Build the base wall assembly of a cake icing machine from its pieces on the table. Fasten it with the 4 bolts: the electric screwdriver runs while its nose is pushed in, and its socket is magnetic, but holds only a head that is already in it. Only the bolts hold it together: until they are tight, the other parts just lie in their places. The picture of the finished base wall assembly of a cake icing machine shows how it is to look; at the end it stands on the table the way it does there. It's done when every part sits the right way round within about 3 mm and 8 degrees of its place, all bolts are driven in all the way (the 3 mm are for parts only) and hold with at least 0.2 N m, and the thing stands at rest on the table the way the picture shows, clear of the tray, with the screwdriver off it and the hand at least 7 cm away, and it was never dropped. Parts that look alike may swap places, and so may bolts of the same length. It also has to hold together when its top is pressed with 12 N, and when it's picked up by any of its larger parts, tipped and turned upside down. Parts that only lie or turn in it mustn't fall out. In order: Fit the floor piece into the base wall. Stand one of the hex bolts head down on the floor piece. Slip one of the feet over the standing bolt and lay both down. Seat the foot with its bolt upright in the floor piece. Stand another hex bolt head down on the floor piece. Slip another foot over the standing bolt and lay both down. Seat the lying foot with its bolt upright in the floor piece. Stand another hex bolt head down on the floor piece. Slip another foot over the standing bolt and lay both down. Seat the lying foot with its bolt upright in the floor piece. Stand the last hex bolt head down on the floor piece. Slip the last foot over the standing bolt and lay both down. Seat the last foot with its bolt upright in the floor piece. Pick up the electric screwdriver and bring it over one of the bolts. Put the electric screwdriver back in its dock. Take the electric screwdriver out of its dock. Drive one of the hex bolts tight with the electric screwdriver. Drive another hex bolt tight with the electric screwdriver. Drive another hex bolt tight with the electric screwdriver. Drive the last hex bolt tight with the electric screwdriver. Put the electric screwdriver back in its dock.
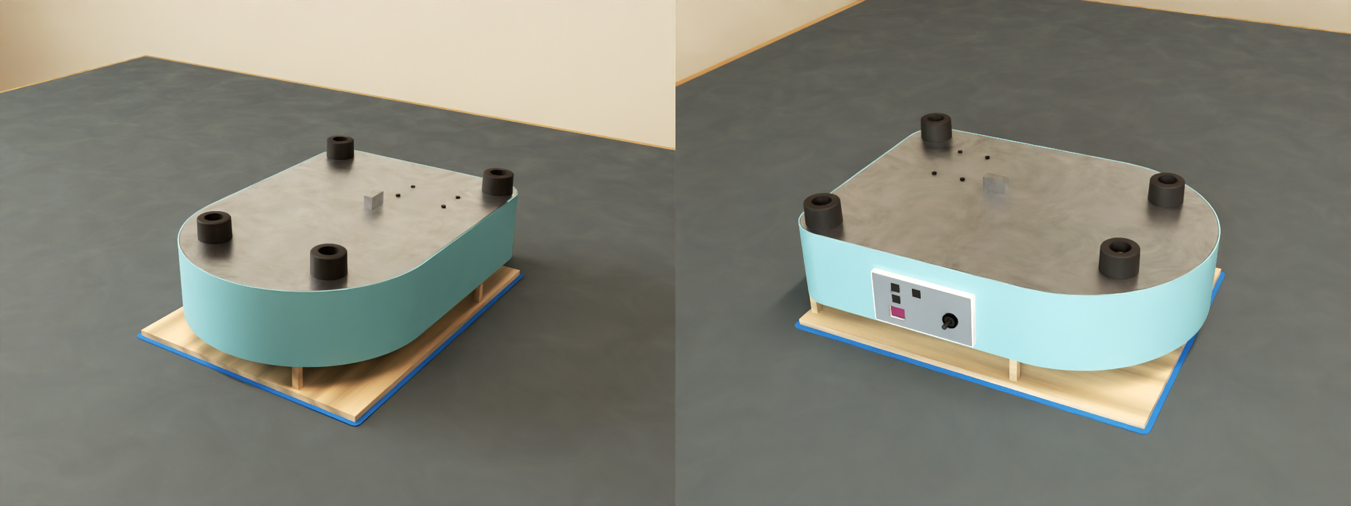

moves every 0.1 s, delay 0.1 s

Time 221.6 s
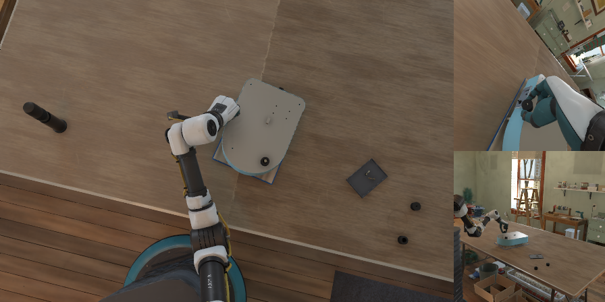C579 R498788331522597493537498593011t515528624i515565626m507544565r490542557l478541552e487766236

R495502501492500481500
R495502500493500481500
R495501500493500482500
R496502500492500482500
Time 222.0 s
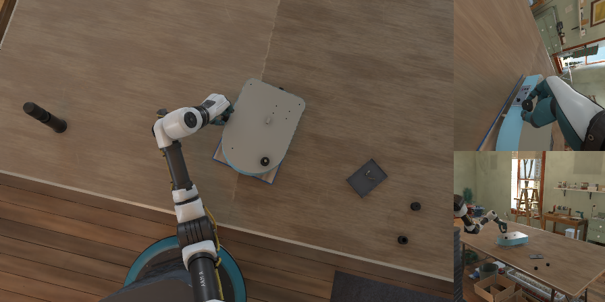C579 R498789331545587482537499593011t515528624i515565626m507544565r490542557l478541552e478762240

R496500501493499483500
R496499500493499484500
R497495499495500487500
R498490499497500492500
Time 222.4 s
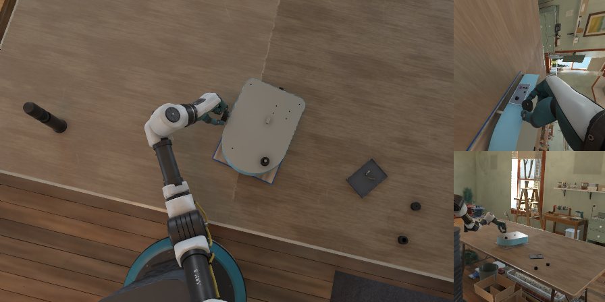C579 R497789331565572475536500593011t515528624i515565626m507544565r490542557l478541552e473757243

R502488498499500496500
R507488496
R511492494
R514495493
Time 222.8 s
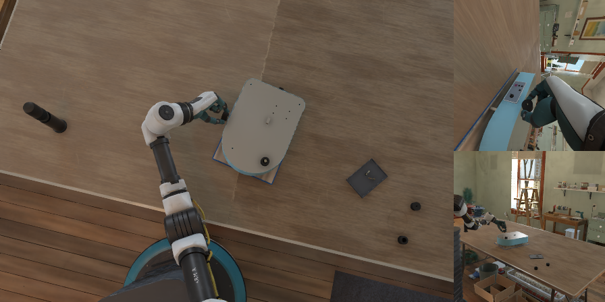C579 R498785331570566473536500593011t515528624i515565626m507544565r490542557l478541552e473756244

R515498492
R515499492
R514499493
R513499493
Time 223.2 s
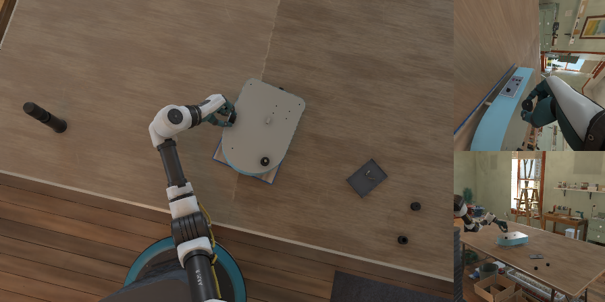C579 R503785329570566473536500593011t515528624i515565626m507544565r490542557l478541552e476760242

R509499494
R505498496
hold
hold
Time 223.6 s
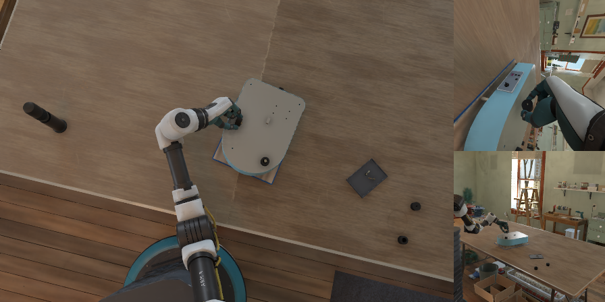C579 R508785327570566473536500593011t515528624i515565626m507544565r490542557l478541552e479762240

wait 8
R499499499i501491497
R499500499t500511497i501488496m500501499r499501499
R499502499l500500499
R499502499t501512497m500501498
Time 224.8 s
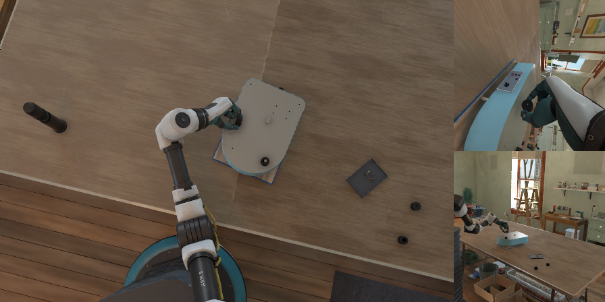C579 R508785327570566472536500593011t515528624i515564625m507544565r490542557l478541552e479762240

R500502498i502489497
R500501498
Rt501510498i502490498
Rt500504499i500496499
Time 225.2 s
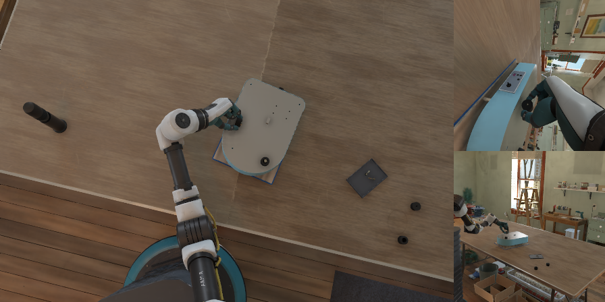C579 R508787326570566472536500593011t515528624i515564625m507545563r490543557l478541551e479762240

R499498499t500499500i499500500
Rt500497500i500503500
Rt500495500i500504500
Rt500493500i500508500m500499504r500500502l500499501
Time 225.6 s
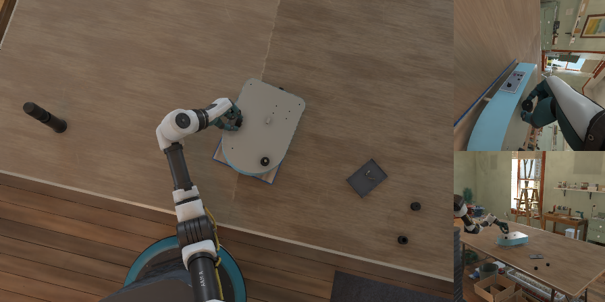C579 R508787327570566472536500593013t515527624i515565626m507545563r490543557l478541551e479762240

Rt500496500i500506500m500498507r501497504l501498505
Rm499498507r500498506
Rm499500506r500499503l500499503
R500497499501500503500m500500505r500500502l500500502
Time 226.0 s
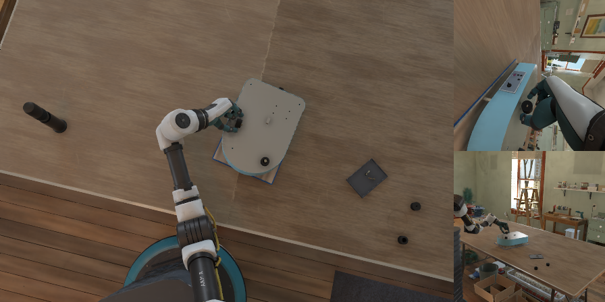C579 R508787327570566472536500593022t515521624i515573626m507543569r490540561l479539555e479762240

R500496498502500507500m500500502r500500502l500500502
R502496498504500511500m500500502
R502496498506500515500r500500502l501500502
R502495498508500518500r500500502
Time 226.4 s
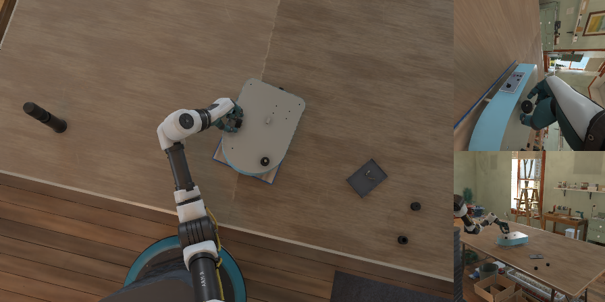C579 R508787326564572474536501593022t515521624i515573626m506543573r490540563l478539558e481763239

R502495497508500519500r500500502
R503495498508500519500l500500501
R503495498507500519500
R503496498507500519500
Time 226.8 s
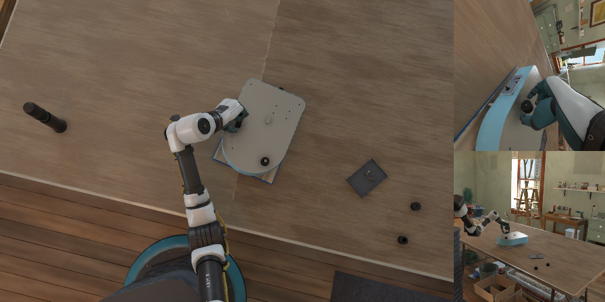C579 R508787326546587482536500593022t515521624i515573626m506543574r490540565l479539559e487766236

R503496497507500519500
R503496498508500519500
R503496498508500520500
R503497498507500520500
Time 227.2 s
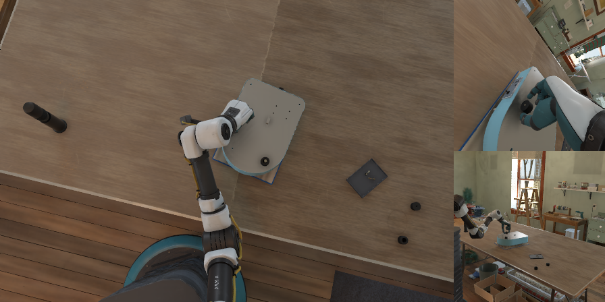C579 R509786326519598493536500593022t515521624i515573626m506543574r490540566l479539560e498768233

R503497497507500519500
R503498497507501519500
R503498497508501519500
R503498497508500520500
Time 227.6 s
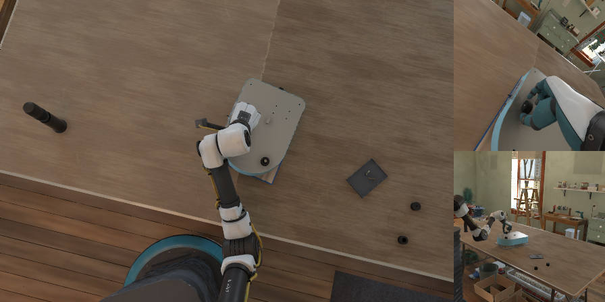C579 R509786326492600503536500593022t515521624i515573626m506543574r490540566l479539560e512769228

R503498497508500520500
R503498498507500519500
R503499498508500519500
R503499498508500519500
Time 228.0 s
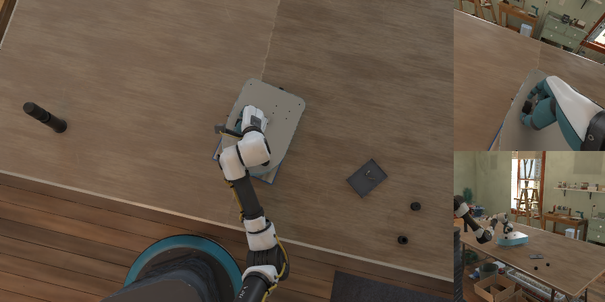C579 R509786326467593513537500593022t515521624i515573626m506543574r490540566l479539560e529767221

R503500497508500520500
R503500498508500519500
R502500498507500518500
R502500498506500514500
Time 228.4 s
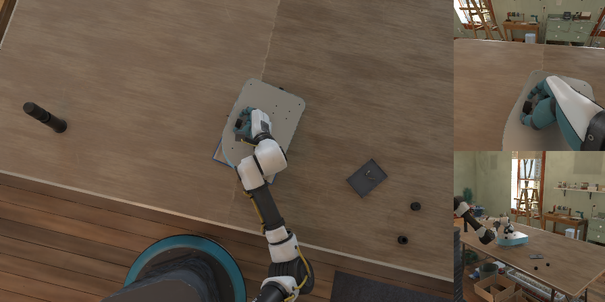C579 R510786326443579522536500593022t515521624i515573626m506543574r490540566l479539560e543762213

R501500499504500510500
R501499499502500506500
hold
hold
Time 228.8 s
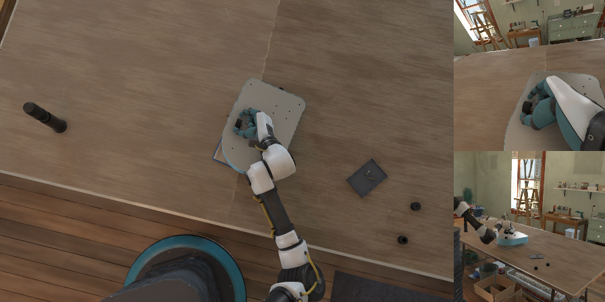C579 R510786326432568526536500593022t515521624i515573626m506543574r490540566l479539560e547759210

R499499499
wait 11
R499499498
R499500498
R500501497
